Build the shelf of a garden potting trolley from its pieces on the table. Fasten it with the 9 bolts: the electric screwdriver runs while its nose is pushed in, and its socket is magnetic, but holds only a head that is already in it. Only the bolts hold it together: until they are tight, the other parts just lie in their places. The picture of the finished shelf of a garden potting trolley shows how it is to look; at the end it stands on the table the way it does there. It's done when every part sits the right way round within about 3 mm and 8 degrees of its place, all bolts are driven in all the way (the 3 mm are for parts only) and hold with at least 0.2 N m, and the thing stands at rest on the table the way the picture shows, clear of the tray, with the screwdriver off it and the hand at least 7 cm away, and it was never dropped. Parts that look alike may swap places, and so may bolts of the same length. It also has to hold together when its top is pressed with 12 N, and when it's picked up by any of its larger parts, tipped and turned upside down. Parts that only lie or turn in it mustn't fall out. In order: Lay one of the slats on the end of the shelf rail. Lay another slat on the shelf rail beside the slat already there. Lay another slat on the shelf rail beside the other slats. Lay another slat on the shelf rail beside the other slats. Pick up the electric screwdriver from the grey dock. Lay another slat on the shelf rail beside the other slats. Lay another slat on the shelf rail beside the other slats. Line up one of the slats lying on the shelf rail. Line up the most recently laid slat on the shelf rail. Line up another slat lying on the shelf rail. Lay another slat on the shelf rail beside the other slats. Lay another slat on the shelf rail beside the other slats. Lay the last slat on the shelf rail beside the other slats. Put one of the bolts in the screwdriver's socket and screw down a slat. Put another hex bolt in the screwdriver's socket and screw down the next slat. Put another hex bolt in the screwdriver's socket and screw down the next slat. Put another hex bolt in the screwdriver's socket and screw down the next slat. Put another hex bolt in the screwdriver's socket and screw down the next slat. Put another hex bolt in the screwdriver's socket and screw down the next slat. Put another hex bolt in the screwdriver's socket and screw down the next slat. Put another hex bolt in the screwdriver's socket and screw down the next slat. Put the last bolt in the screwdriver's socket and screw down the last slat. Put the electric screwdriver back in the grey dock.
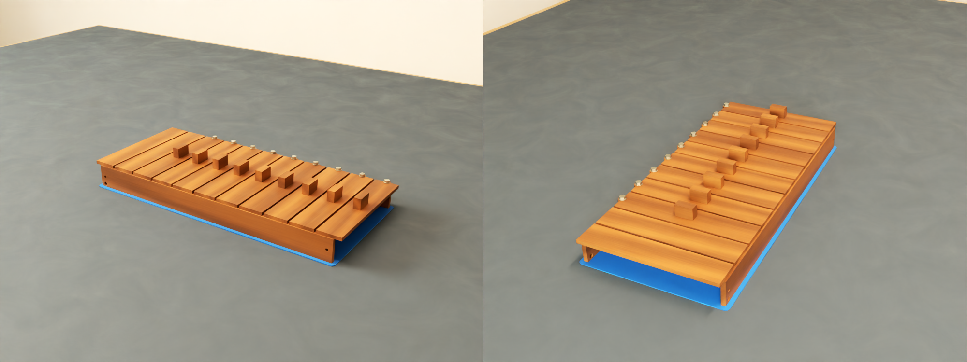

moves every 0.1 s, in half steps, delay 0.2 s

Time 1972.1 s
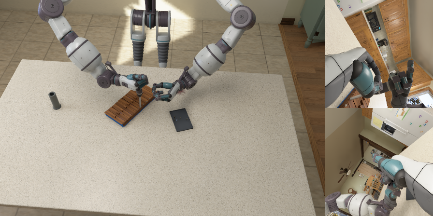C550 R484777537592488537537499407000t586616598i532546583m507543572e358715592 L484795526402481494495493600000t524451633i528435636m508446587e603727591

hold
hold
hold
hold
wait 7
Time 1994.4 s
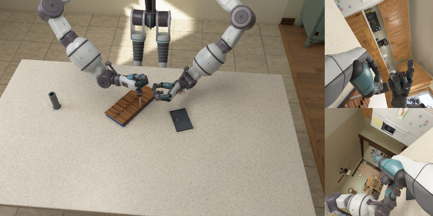C550 R484777537592488537537499407000t586616598i532546583m507543572e358715592 L484795526402481494495493600000t524451633i528435636m508446587e603727591

hold
hold
hold
hold
hold
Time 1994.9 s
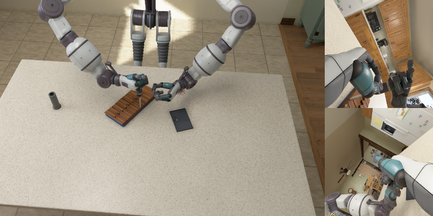C550 R484777537592488537537499407000t586616598i532546583m507543572e358715592 L484795526402481494495493600000t524451633i528435636m508446587e603727591

hold
hold
hold
hold
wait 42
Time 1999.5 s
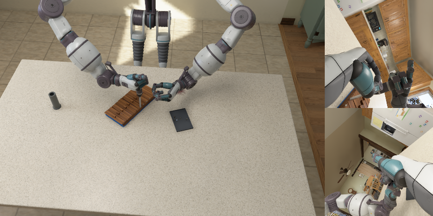C550 R484777537592488537537499407000t586616598i532546583m507543572e358715592 L484795526402481494495493600000t524451633i528435636m508446587e603727591

hold
hold
hold
hold
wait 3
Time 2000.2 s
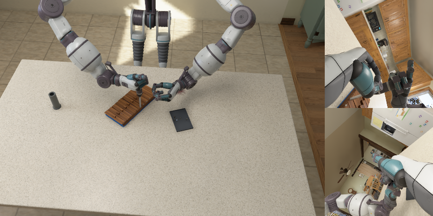C550 R484777537592488537537499407000t586616598i532546583m507543572e358715592 L484795526402481494495493600000t524451633i528435636m508446587e603727591

hold
hold
hold
hold
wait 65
